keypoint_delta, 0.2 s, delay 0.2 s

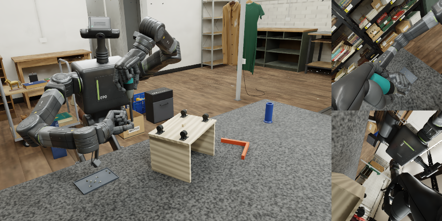R -138 385 898, 90 6 44, -44 -1 90, 0, tips 17 40 106, 19 52 108, 7 45 63, -10 43 56, -22 42 51. L -149 243 896, 0 100 0, 88 0 48, 29, tips 13 -21 124, 23 -64 126, 6 -65 125, -10 -43 56, -22 -42 51. Base. Camera 600, -2 35 94, 100 4 0

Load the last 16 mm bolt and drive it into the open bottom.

R500500501t502514492i503486490m500500500r500500500l500500500 L499504499487499492513499507t503472492i499514496m500512496r500500500l500500500 B500500500
